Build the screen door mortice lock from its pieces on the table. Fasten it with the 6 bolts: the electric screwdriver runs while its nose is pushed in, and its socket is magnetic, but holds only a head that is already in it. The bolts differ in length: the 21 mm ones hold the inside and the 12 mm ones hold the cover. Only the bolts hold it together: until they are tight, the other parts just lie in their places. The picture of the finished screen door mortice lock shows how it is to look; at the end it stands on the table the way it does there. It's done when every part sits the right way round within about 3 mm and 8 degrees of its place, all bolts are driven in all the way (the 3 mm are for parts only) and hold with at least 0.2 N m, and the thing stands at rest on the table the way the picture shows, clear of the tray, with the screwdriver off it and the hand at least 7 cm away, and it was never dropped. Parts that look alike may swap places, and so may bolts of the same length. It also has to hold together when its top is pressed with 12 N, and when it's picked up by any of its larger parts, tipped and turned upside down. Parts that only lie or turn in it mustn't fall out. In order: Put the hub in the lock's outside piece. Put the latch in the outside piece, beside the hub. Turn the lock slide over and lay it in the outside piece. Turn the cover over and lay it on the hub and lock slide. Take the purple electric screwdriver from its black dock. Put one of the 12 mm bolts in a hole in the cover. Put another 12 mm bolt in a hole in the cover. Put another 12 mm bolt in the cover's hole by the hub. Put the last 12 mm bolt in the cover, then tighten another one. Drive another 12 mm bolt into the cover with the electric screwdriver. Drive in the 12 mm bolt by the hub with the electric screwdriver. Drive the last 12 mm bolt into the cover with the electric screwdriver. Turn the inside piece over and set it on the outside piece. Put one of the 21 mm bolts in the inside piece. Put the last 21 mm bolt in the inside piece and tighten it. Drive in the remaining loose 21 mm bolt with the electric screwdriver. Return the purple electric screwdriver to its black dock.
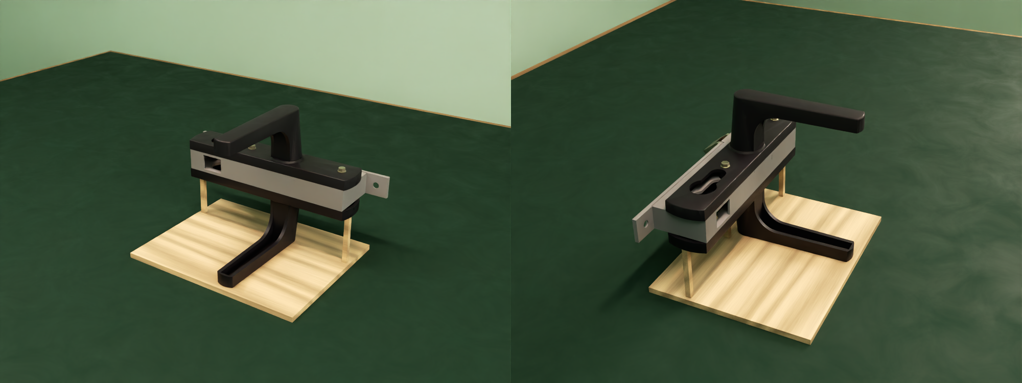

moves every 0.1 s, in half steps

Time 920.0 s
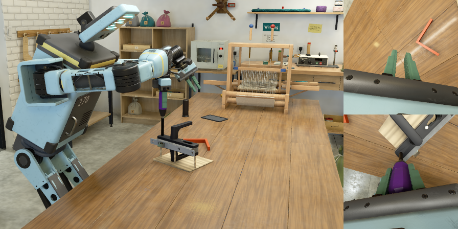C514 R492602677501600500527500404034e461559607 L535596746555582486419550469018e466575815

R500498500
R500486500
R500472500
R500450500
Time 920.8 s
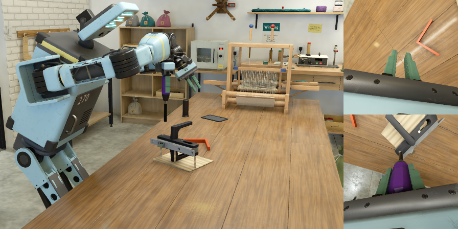C514 R497583675501600500527500404034e459546609 L535594746556582486419550469018e465573815

R564452471
R576466464
R580462459
R570496454
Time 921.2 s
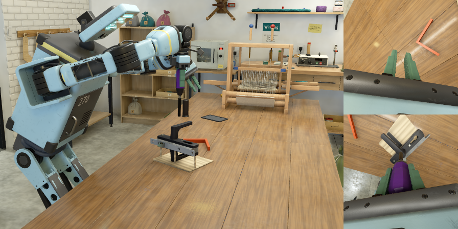C514 R513576667500600500527500404034e459542615 L535596746555582486419550469018e466574815

R557520455
R533546462
R509560469
R487564478
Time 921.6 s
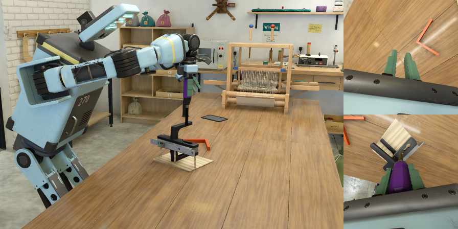C514 R519587659501600500527500404034e460546613 L535596746555582486419549469018e466574815

R477558486
R478542494
R484524500500500500500
R489510502
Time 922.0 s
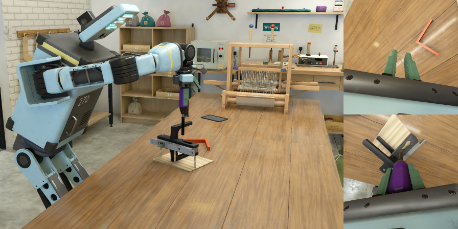C514 R515595658501600500527500404034e459551605 L535596746555582486419549469018e465574815

R496506500
hold
hold
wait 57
R497498499
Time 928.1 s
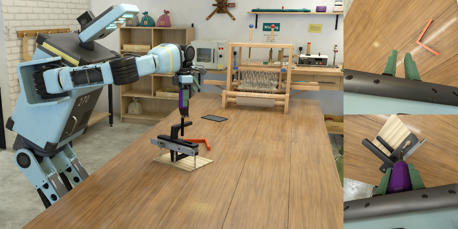C514 R514596658501600500527500404034e459552605 L535596746555582486419549469018e466574815

R497500499
R497504499
R497506499
R497506499499500498500
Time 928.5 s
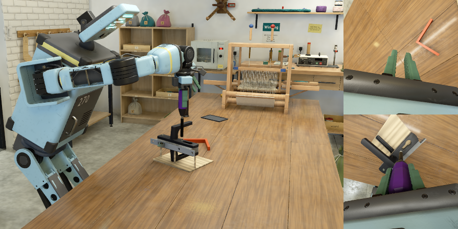C514 R514597658501600500527500404034e459553604 L535596746555582486419549469018e466574815

R498506501
hold
R500500500
hold
hold
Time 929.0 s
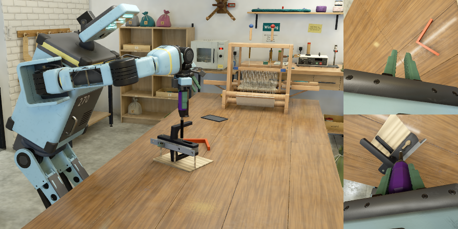C514 R514598658502600500527499404034e459553604 L535596746555582486419549469018e466574815

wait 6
R500500500
R500504500
R498506501
R498506501
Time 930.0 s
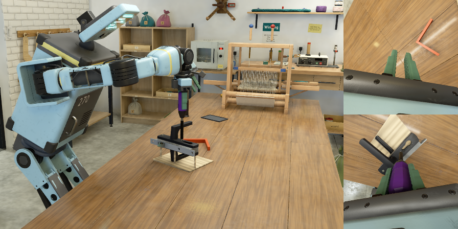C514 R514599658502600500527499404034e459554604 L535596746555582486419549469018e466574815

R500506500
hold
R500508500
hold
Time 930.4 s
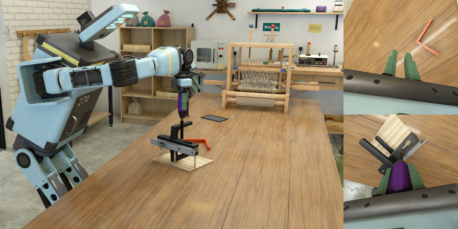C514 R514599658502600500527499404034e459554604 L535596746555582486419549469018e465574815

R498508501
hold
R498508497
hold
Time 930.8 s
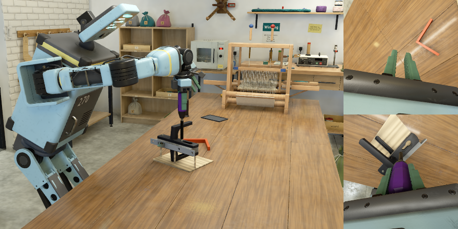C514 R513600658502600500527499404034e458554603 L535596746555582486419549469018e466574815

R500508496
hold
R503506498
hold
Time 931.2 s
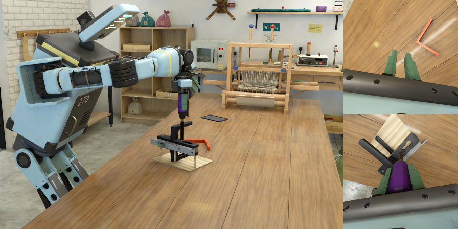C514 R514600658502600500527500404034e459554603 L535596746555582486419549469018e466574815

R503508501
R501508502
R499508503
R498506504
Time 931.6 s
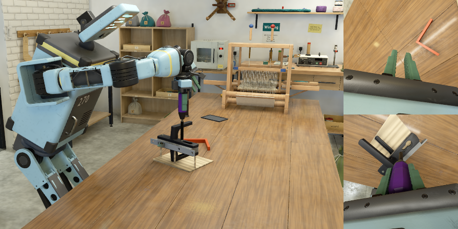C514 R514600658502600500527499404034e459554604 L535596746555582486419549469018e466574815

R497508502
R496508500
R496508498
R501508497
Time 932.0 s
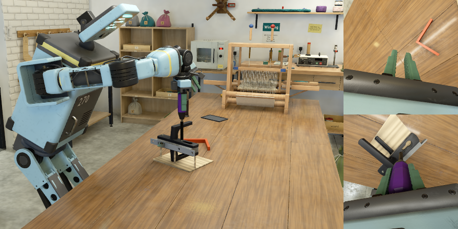C514 R513601658503600500527499404034e458554603 L535596746555582486419549469018e466574815

hold
hold
hold
R500508500
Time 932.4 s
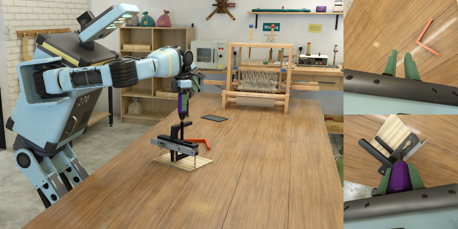C514 R514601658502600500527499404034e459554603 L535596746555582486419549469018e466574815

hold
hold
R499508498
hold
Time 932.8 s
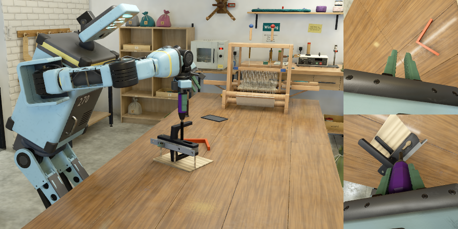C514 R514601658502600500527499404034e459555603 L535596746555582486419549469018e466574815

R500510500
hold
R500508500
hold
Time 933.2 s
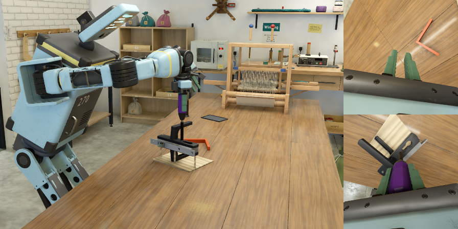C514 R514601658502600500527499404034e459555603 L535596746555582486419549469018e466574815

R499508498
hold
hold
hold
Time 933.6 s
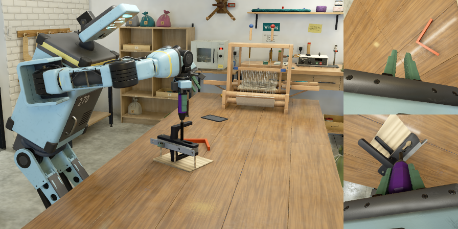C514 R514601658502600500527499404034e459555603 L535596746555582486419549469018e466574815

R500508500
R500510500
hold
hold
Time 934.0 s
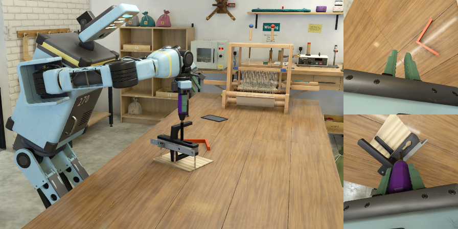C514 R514602658502600500527499404034e459555603 L535596746555582486419549469018e466574815

hold
hold
hold
hold
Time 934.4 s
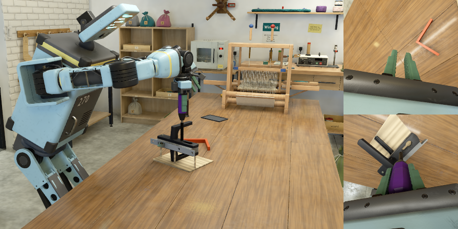C514 R514602658502600500527499404034e459555603 L535596746555582486419549469018e466574815

R499508498
R499510498
hold
hold
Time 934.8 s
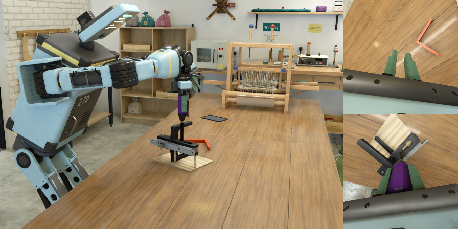C514 R514602658502600500527499404034e459555603 L535596746555582486419549469018e466574815

hold
hold
hold
Re507546503
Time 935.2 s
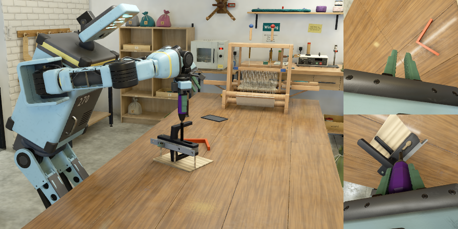C514 R513602658502600500527499404034e459555603 L535596746555582486419550469018e466574815

hold
hold
hold
hold
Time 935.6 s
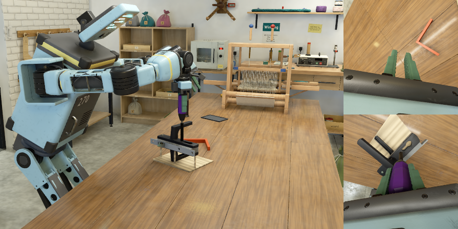C514 R514602658502600500528499404034e459560603 L535596746555582486419549469018e466574815

hold
R500508500
R500510500
hold
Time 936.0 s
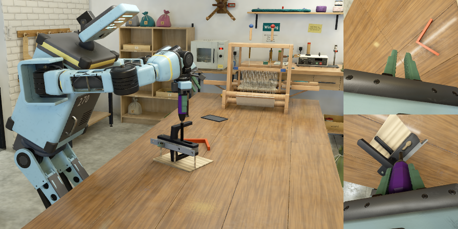C514 R514602658502600500527499404034e459561603 L535596746555582486419549469018e466574815

hold
hold
R500510500
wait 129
R499508498 L497502499499500503500
